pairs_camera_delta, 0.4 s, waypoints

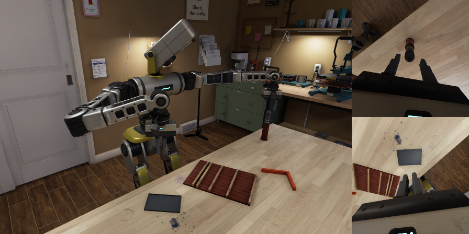R -56 131 837, 0 93 37, -100 3 -9, 11. L 607 -57 1416, 0 93 36, 100 4 -9, 52. Base. Camera 679, 0 -93 -36

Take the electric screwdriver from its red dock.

R: position x=+0 y=+0 z=+0 | L: position x=-2 y=+76 z=+27 rotation rx=-0.1 ry=+0.0 rz=+0.0 | base forward=+0 left=+0 turn_left=+0.0
